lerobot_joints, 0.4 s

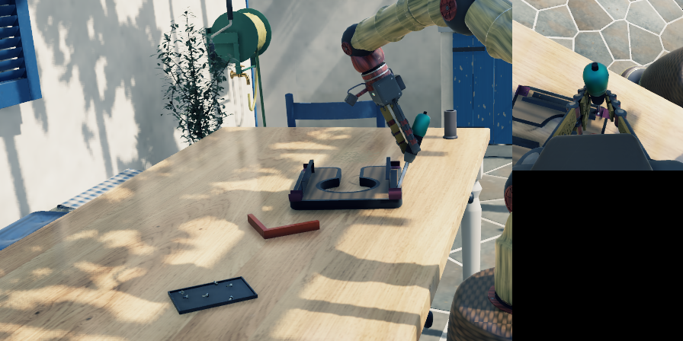R joints 46 -5 61 52 -21 84 108, 339 -459 146, -39 -11 -91, -48 87 10, 30. Torso joints 3. Base. Camera 21 1320 591, 36 -89 -26, -93 -36 -8
{"j1.pos": 45.9, "j2.pos": -5.2, "j3.pos": 60.6, "j4.pos": 52.4, "j5.pos": -21.1, "j6.pos": 84.2, "j7.pos": 108.4, "grip.pos": 23, "t1.pos": 2.7, "forward.pos": 0.0, "left.pos": 0.0, "turn_left.pos": 0.0}

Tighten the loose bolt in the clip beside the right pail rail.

{"j1.pos": 41.1, "j2.pos": -4.8, "j3.pos": 61.2, "j4.pos": 52.7, "j5.pos": -27.7, "j6.pos": 86.1, "j7.pos": 114.7, "grip.pos": 0, "t1.pos": 2.7, "forward.pos": 0.0, "left.pos": 0.1, "turn_left.pos": 0.0}
